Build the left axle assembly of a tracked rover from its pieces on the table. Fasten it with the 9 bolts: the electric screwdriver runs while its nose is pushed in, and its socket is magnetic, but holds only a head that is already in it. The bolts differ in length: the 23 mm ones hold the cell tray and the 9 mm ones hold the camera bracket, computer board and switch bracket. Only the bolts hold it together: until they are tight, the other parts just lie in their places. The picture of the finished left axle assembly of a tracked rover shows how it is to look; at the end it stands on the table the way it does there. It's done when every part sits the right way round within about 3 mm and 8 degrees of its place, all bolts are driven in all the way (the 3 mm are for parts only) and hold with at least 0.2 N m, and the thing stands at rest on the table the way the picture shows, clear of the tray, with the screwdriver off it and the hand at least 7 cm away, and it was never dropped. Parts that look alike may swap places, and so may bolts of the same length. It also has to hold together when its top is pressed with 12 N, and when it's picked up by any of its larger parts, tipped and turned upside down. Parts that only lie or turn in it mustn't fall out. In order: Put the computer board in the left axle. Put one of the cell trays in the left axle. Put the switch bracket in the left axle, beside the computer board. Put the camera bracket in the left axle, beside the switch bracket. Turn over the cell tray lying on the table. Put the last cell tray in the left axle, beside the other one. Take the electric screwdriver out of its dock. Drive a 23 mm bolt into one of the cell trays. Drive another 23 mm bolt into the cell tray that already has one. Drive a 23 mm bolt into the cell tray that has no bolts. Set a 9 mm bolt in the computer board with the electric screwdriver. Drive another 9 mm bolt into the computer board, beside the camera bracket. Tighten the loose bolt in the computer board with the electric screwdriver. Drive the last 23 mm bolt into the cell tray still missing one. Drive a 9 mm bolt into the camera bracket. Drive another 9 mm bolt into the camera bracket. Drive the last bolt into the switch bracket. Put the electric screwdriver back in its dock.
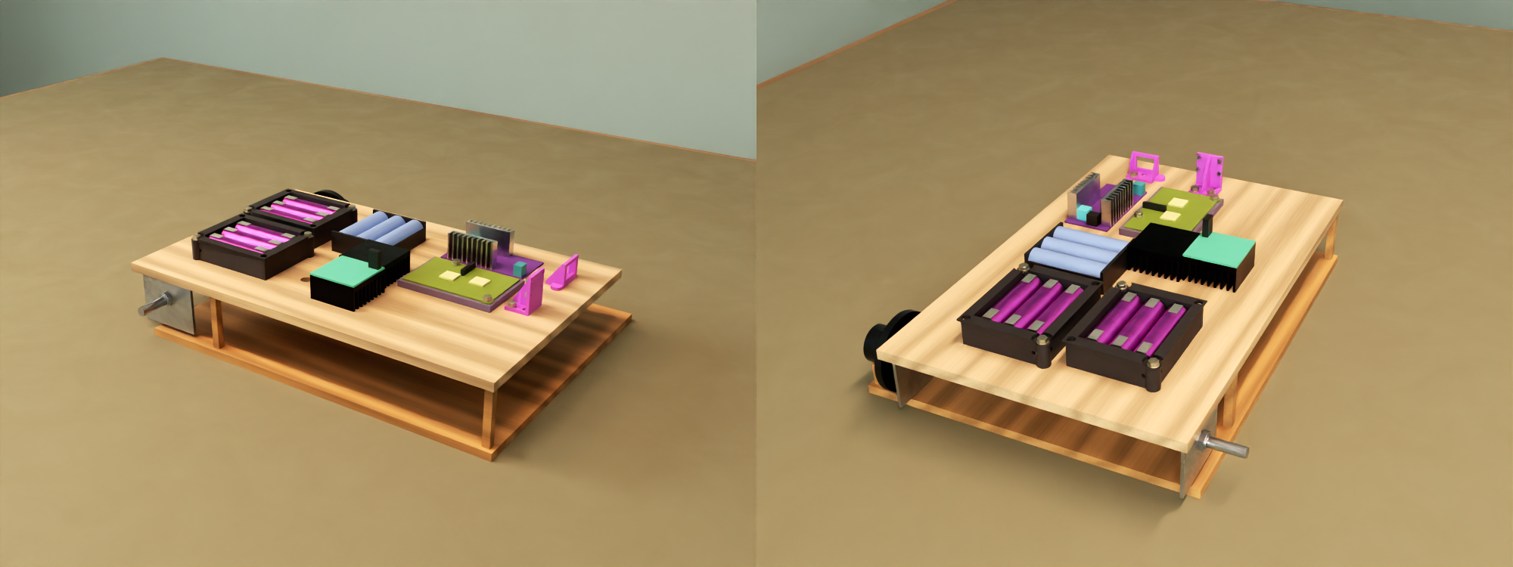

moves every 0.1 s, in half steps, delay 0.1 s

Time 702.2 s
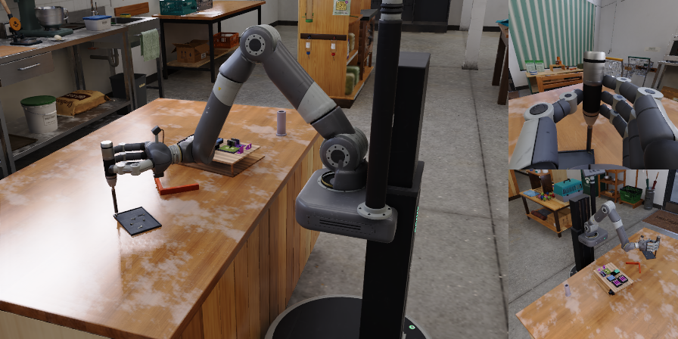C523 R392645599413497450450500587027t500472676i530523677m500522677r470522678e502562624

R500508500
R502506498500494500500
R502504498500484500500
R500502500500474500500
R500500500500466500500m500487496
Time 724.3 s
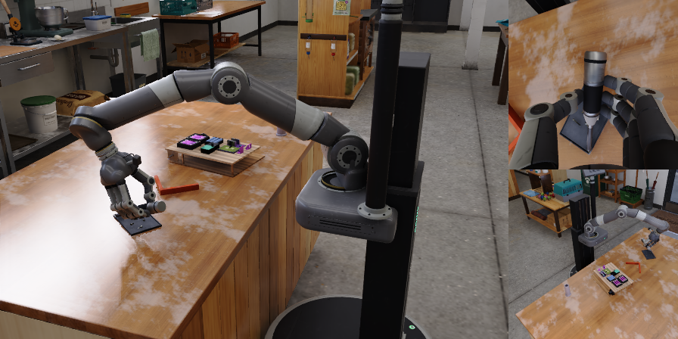C523 R417668575547588494450521416027t500473675i530524678m500524678r470523678e480583591

hold
hold
hold
hold
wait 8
R498498504
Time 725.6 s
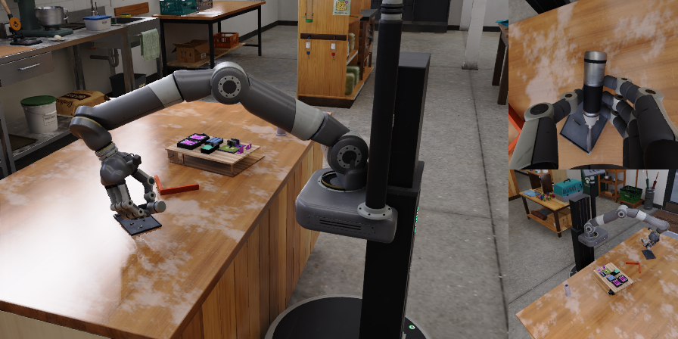C523 R417668575547588494450521416028t500473675i530524678m500524678r470523678e480583591

R496498504498498500500
R496498504492500504500
R498498506484506509500
R500496508481510513500
R498496508479512515500
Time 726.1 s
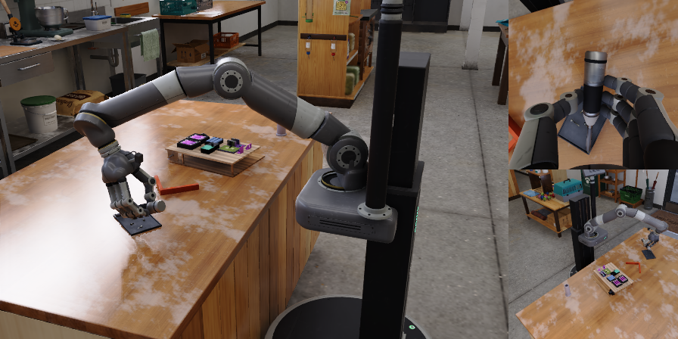C523 R417668575543589486447512416028t500473675i530524678m500524678r470523678e481580594

R500496506479512517500
R500498508479510517500
R500498506479510515500
R500498506479512515500
R500498508479512517500
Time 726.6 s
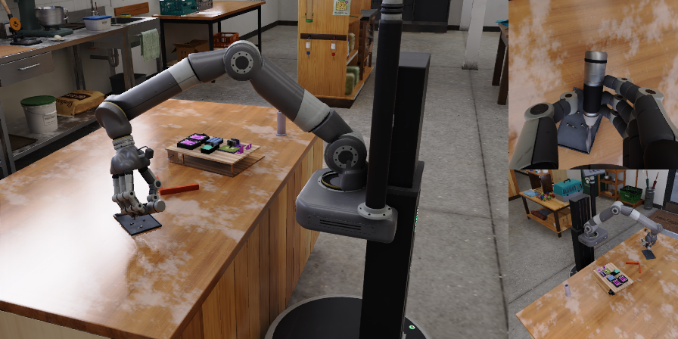C523 R417668576527590465438489422027t500473675i530524678m500524678r470523678e489570603

R500500508479510517500
R500500508479512515500
R500500506479512515500
R500500506479512517500e523482525
R500500508479512517500
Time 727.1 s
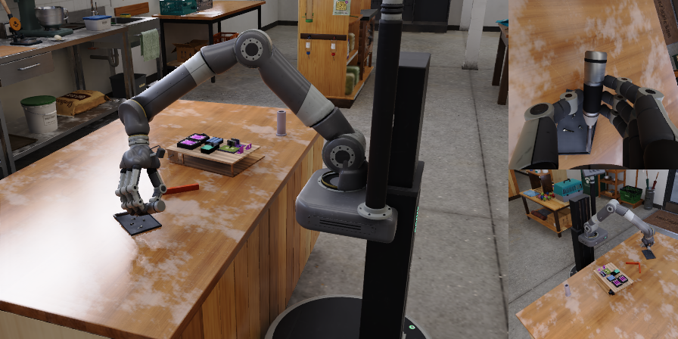C523 R417668576510584446433465434027t500473675i530524678m500524678r470523678e497564611

R500500506479510515500
R500500506479510515500
R500502506479512515500
R502500506479512515500
R502500506479512515500i500484494
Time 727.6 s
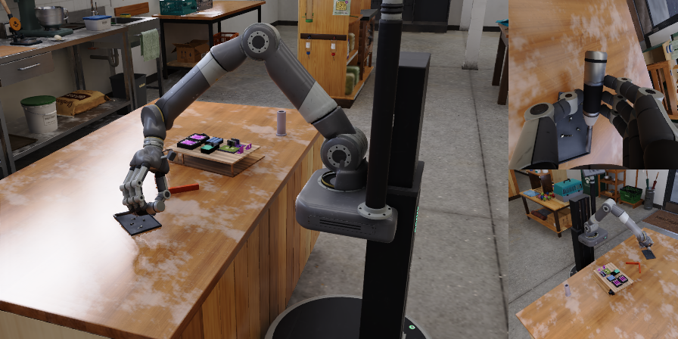C523 R418668577492572431433445450027t500473675i530524678m500524678r470523678e503560619

R502502506479512515500
R502502504479512515500
R500502504479510515500
R500500504484508511500
Rr500486495
